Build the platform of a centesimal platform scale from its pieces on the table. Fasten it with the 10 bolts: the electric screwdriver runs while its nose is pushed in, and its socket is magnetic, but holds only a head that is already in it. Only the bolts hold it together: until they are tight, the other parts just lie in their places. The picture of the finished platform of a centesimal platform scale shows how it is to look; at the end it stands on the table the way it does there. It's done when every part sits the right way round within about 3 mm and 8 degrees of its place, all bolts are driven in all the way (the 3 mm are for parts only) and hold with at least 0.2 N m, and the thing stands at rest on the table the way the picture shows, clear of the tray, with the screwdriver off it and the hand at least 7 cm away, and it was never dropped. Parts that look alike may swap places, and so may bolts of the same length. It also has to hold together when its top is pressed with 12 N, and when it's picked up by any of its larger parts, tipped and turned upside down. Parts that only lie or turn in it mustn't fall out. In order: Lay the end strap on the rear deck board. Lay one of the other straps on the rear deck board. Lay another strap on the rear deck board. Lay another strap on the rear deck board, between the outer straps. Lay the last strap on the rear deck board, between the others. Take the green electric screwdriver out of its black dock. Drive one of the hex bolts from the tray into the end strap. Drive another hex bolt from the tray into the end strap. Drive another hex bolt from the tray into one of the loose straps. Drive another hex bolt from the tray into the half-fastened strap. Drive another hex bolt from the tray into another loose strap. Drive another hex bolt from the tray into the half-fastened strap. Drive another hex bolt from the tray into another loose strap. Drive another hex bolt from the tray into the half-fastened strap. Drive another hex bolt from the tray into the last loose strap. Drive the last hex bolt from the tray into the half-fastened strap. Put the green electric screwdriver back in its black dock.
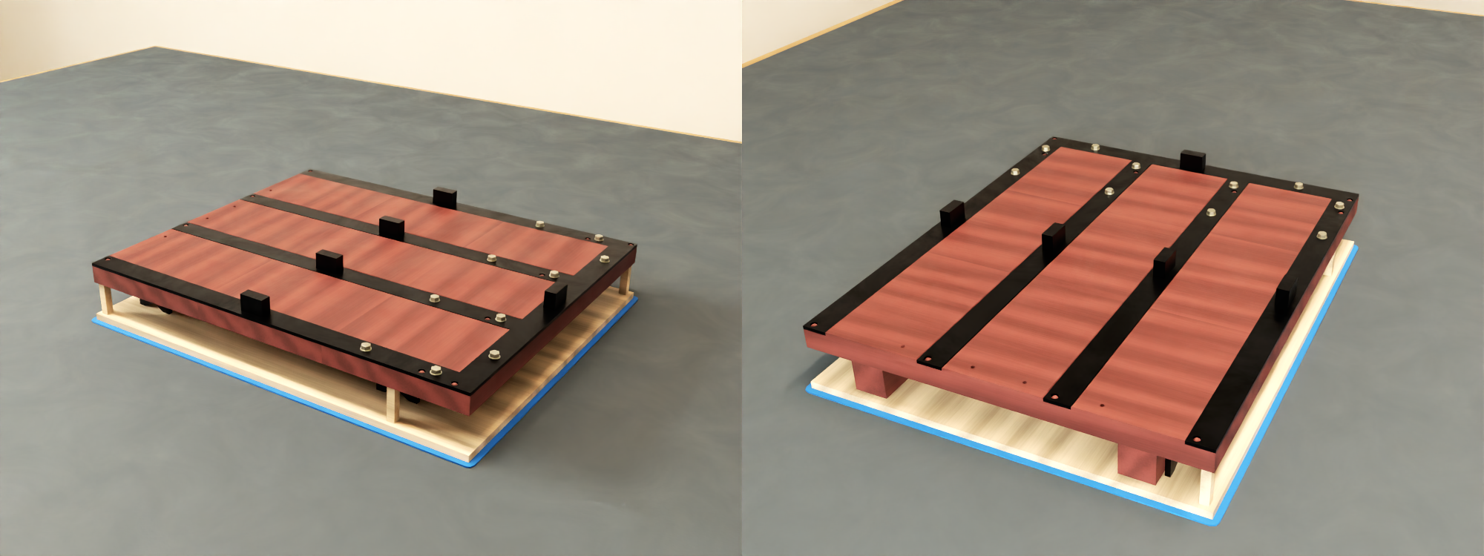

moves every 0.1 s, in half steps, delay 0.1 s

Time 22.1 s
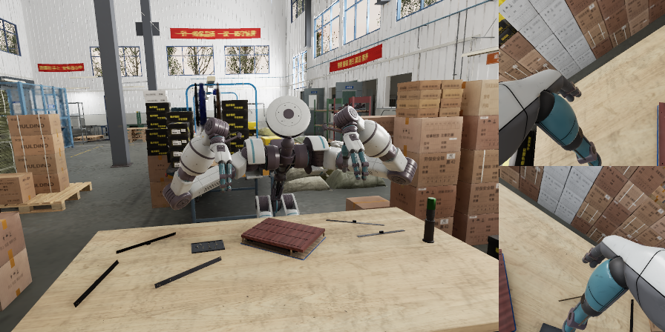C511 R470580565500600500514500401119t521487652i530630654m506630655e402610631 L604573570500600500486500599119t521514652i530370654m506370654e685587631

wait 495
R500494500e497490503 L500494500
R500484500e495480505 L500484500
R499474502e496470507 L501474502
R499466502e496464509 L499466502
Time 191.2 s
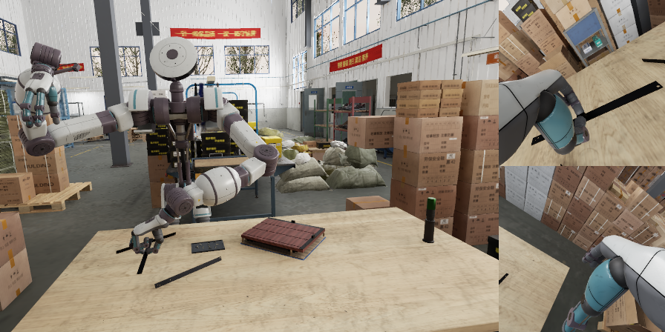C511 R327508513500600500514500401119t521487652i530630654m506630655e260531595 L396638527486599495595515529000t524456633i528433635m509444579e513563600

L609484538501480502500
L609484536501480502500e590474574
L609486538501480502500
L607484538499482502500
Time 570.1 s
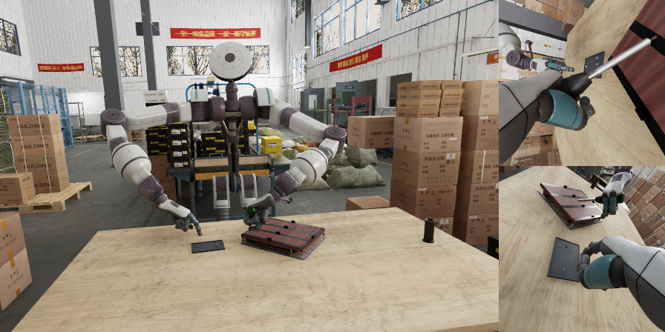C511 R418638573500600500599500488000t544595617i540636650m508550580e328517637 L498629558472576441591501458000t548424628i530450581m507450581e607549655

R477488477 L593440546464530520500i501493491
R477490477 L593434546458528521500
R477492477 L590434545452524523500m501494493
R478494479 L583444542452520521500
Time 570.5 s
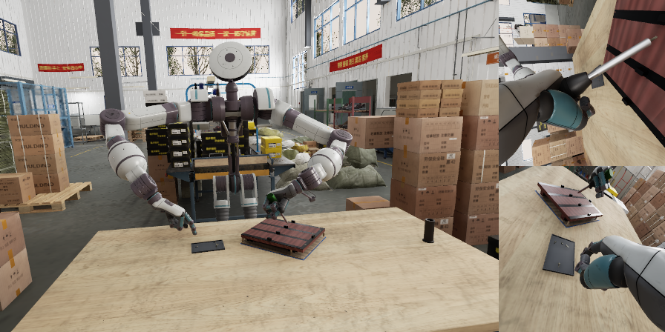C511 R413635568500600501599500488000t544595617i540636650m508550580e327517638 L516616567450554432580499440000t547424628i529450581m507450581e620555678

R480496480 L571456535453516518500
R486498485 L549486522466510513500
R492500492 L523518510483506506500
L506530500
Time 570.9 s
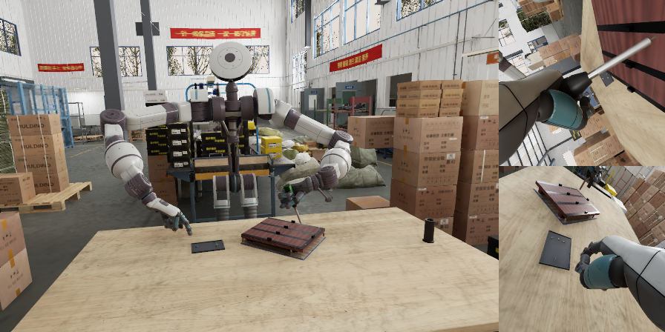C511 R409634564500600501599500488000t544595617i540636650m508550580e327518638 L531606575436524427573488433000t547424628i529449581m508450581e626558695

L499524498i502493491
L498512501
L501504502
L502500501501498498500
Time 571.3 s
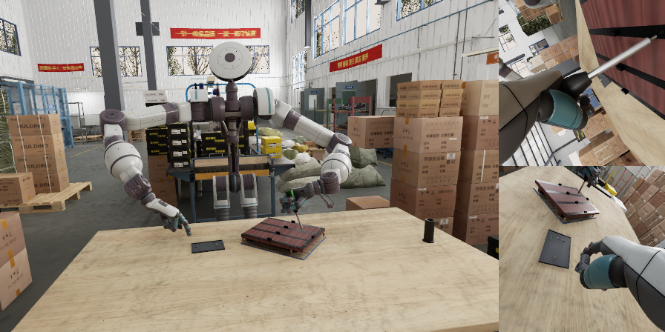C511 R408634563500600501599500488000t544595617i540636650m508550580e327518638 L531611575435521427572487432000t548424628i530449581m508450581e624561695

L500500500i501493491
hold
hold
hold
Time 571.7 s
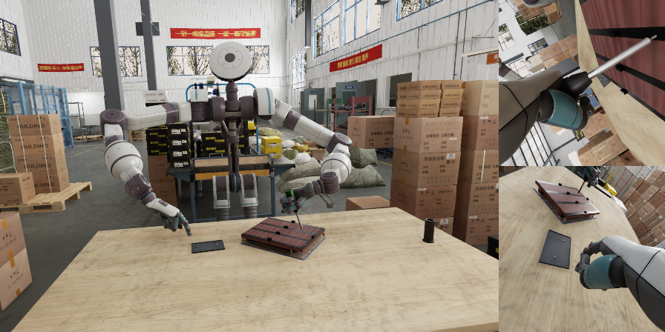C511 R409634563500600501599500488000t544595617i540636650m508550580e327518638 L531611575436522426573487433000t548424628i530450581m508450580e624561696

R500500500 Lm499494493
hold
hold
hold
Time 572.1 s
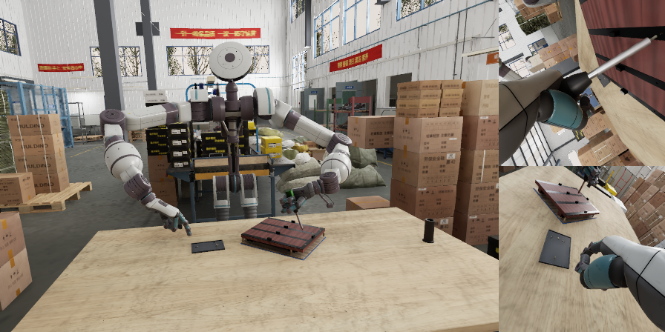C511 R409634563500600501599500488000t544595617i540636650m508550580e327518638 L531611575436522426573487433000t548424628i530450581m507450580e624561696

hold
Li500493491
Lm500494493
hold
Li501493491
hold
hold
Lm501494493
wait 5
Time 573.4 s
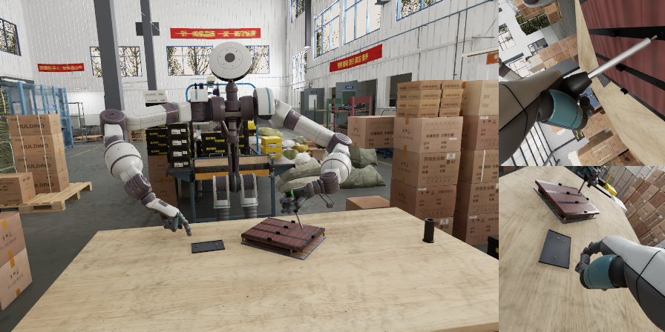C511 R409634563500600501599500488000t544595617i540636650m508550580e327518638 L531611575436522426573487433000t547424628i530449581m508450580e624561696

Lm500494493
Li502493491
hold
hold
hold
Li501493491
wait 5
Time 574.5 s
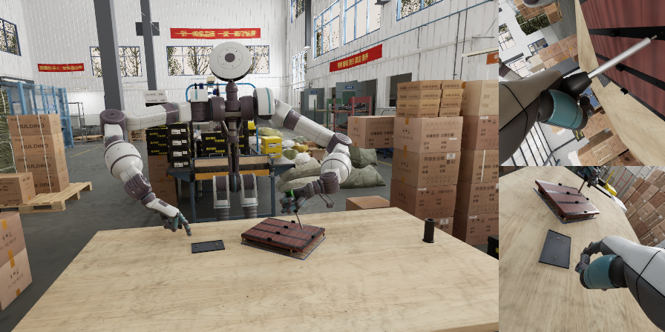C511 R409634563500600501599500488000t544595617i540636650m508550580e327518638 L531611575436522426573487433000t548424628i530450581m508450580e624561696

hold
hold
Li500493491m499494493
hold
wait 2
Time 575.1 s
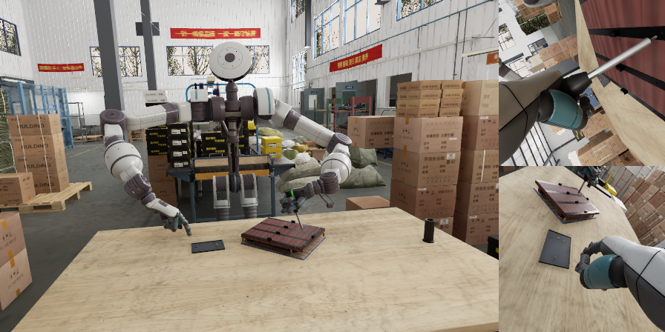C511 R409634563500600501599500488000t544595617i540636650m508550580e327518638 L531611575436522426573487433000t547424628i529449581m507450580e624561696

Lm500494493
Li501493491
hold
Lm501494493
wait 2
Li502493491
hold
L500500500
L502504499
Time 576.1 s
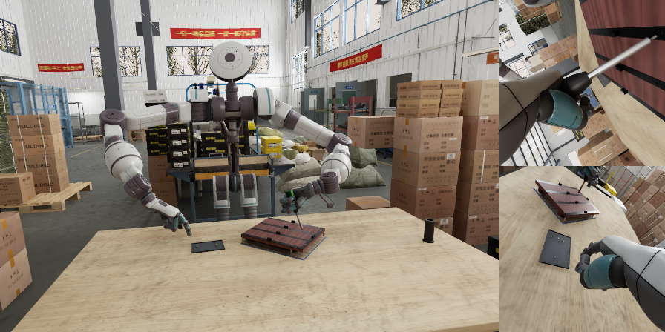C511 R409634563500600501599500488000t544595617i540636650m508550580e327518638 L531611575436522426573487433000t548424628i530450581m508450580e624561696

L502506499
L502508499
L502506499i501493491
L502506499
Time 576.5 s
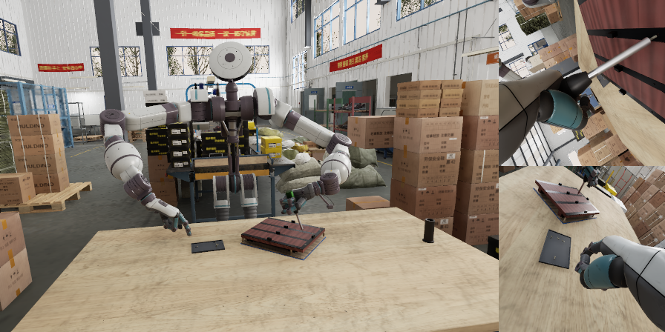C511 R409634563500600501599500488000t544595617i540636650m508550580e327518638 L532613574436522427573487433000t548424628i530450581m508450580e624562696

L500504500
L498504501m499494493
L498504501
L498502501
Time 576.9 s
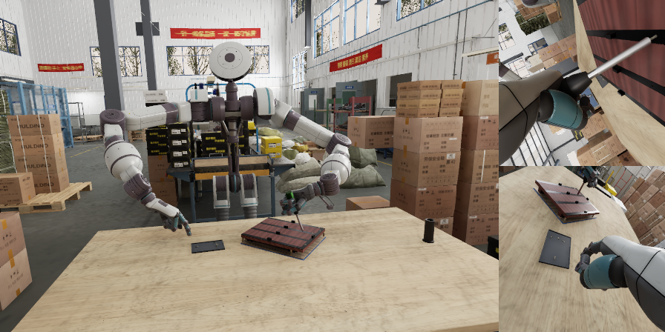C511 R408634563500600501599500488000t544595617i540636650m508550580e327518638 L531614574436523427573487433000t548424628i530450581m508450580e624562695

L496502501i501493492
L496502501
L500498500499502504500
L515492500497500513500
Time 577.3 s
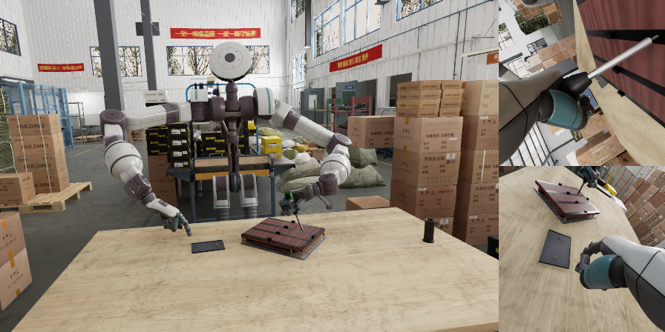C511 R409635563500600501599500488000t544595617i540636650m508550580e327518638 L531614575436523427573487433000t548424628i530450581m507450581e623562695

L525486502497500519500m501495493
L530484505497500521500
L530486505498500523500
L532488504498500523500
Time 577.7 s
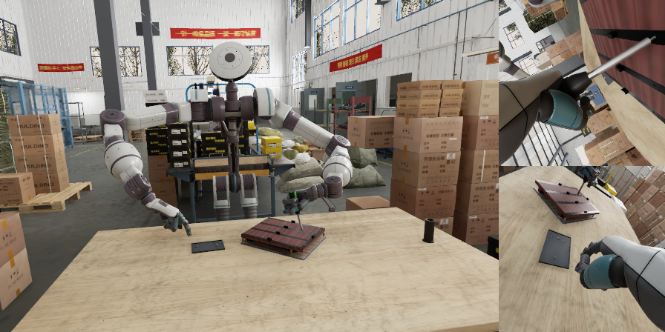C511 R409634563500600501599500488000t544595617i540636650m508550580e327518638 L535612575434515427574494432000t548424628i530450581m508450580e623565698

L532492502497500521500
L532494502497500521500i500493491
L525494502497500519500
hold
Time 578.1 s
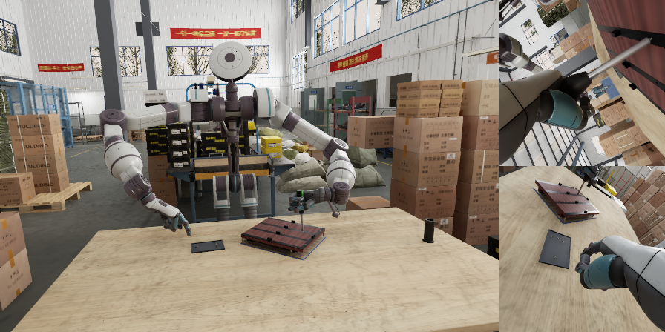C511 R409634563500600501599500488000t544595617i540636650m508550580e327518638 L541609576432503427573504432000t548424628i530449581m508450580e621569700

L504500499
Lm500494494
hold
hold
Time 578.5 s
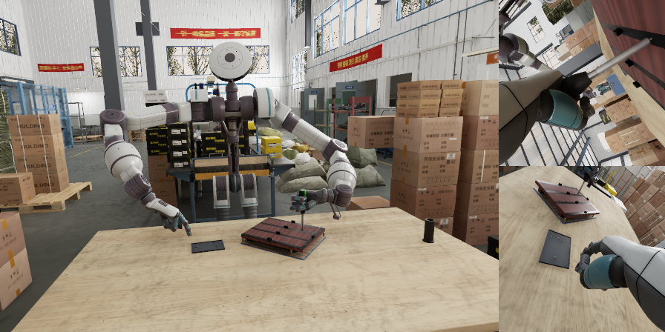C511 R409634563500600501599500488000t544595617i540636650m508550580e327518638 L543608576432498426573508432000t547424628i529449581m508450580e620571700

L500502500i501493491
L500506500
L500508500
L500508500
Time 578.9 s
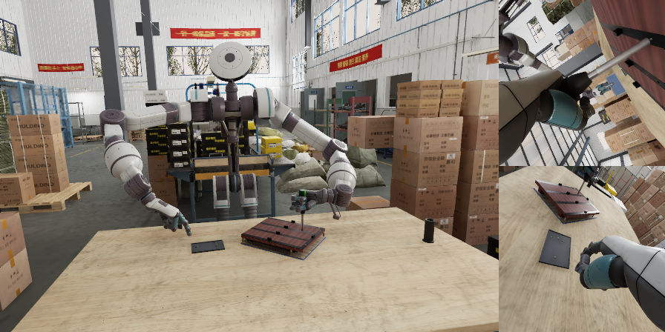C511 R409634563500600501599500488000t544595617i540636650m508550580e327518638 L543609576432499426573508432000t547424628i529449581m508450581e620571700

hold
L502508499
Li502493491
L501506502498500501500
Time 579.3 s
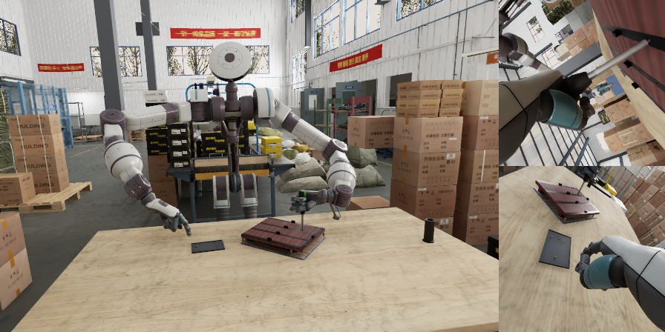C511 R408635563500600501599500488000t544595617i540636650m508550580e327518638 L543609576432499426573508432000t547424628i529449581m508450581e620571700

L501506502
L502508501
L502508499
hold
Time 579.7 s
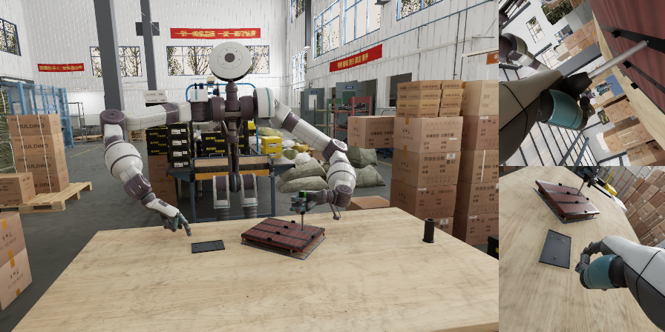C511 R408635564500600501599500488000t544595617i540636650m508550580e327518638 L543610576432500426573508432000t548424628i530449581m508450581e620571700

L501508502
hold
hold
L502508501i501493491
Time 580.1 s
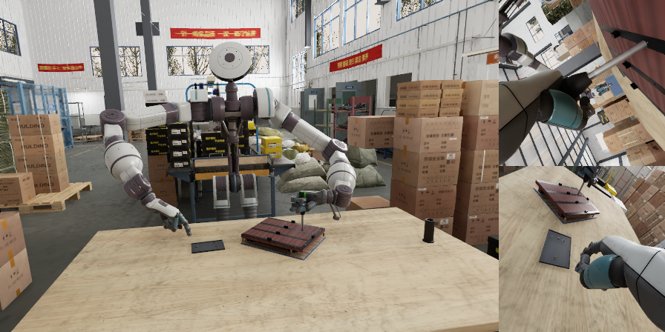C511 R408635564500600501599500488000t544595617i540636650m508550580e327518638 L543610576432500426573508432000t548424628i530449581m508450581e620571700

hold
hold
hold
L502508499
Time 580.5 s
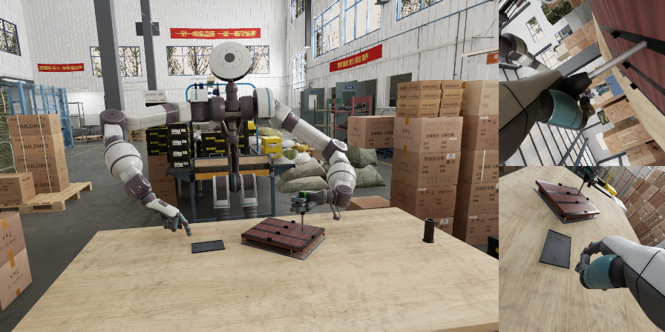C511 R408635564500600501599500488000t544595617i540636650m508550580e327518638 L543610576432500426573508432000t548424628i530449581m508450581e620571700

hold
L501508502
L501508502
hold
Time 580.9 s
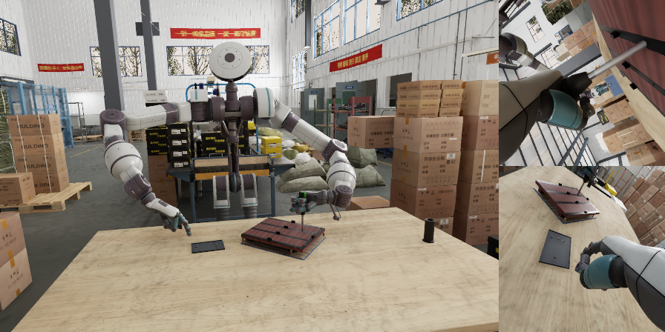C511 R408634564500600501599500488000t544595617i540636650m508550580e327518638 L543610576432500426573508433000t548424628i530449581m508450581e619571700

L502508501
L502510501
hold
hold
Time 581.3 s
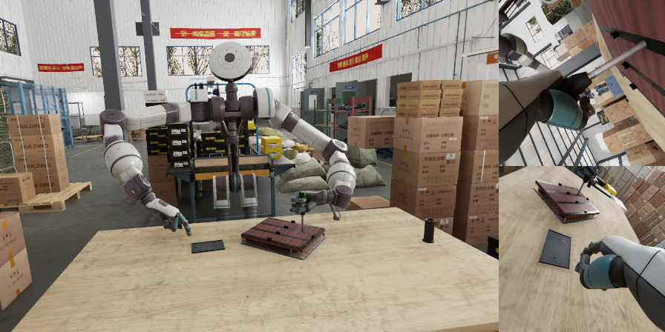C511 R408634564500600501599500488000t544595617i540636650m508550580e327518638 L543610576432500426573508433000t548424628i530449581m508450581e619571700

hold
hold
hold
Li501493491m499495493
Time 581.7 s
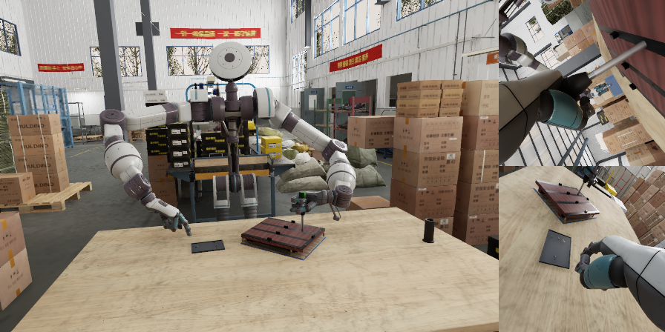C511 R408635564500600501599500488000t544595617i540636650m508550580e327518638 L543611576432500426573508433000t548424628i530449581m508450581e619571700

hold
hold
Lm500494494
hold
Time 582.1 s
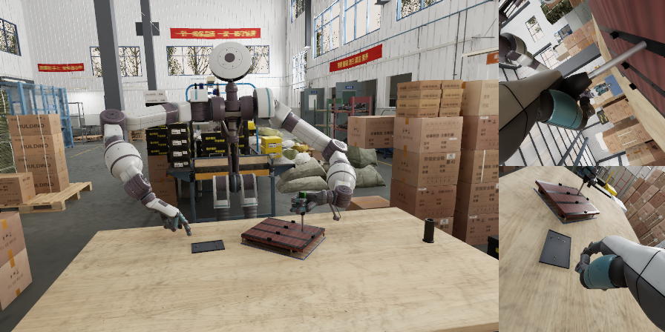C511 R408634564500600501599500488000t544595617i540636650m508550580e327518638 L543611576433500426574508433000t548424628i530450581m507450580e619571700

hold
hold
Lm501494494
hold
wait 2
